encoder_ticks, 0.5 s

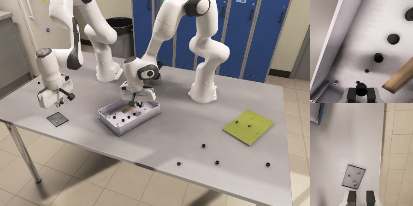R joints -15 19 24 120 -11 42 -71, 633 -269 173, 0 1 -100, 100 -4 0, 14. L joints 28 15 15 145 -21 28 66, 370 56 72, -1 14 -99, 6 -99 -14, 16. Camera 1345 540 880, -75 -30 -59, -37 93 -1
1877,2265,2327,3419,1919,2531,1240,14,2369,2223,2222,3693,1808,2369,2796,16

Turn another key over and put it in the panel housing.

1741,2227,2327,3433,1943,2553,867,17,2364,2278,2220,3678,1749,2335,2845,0
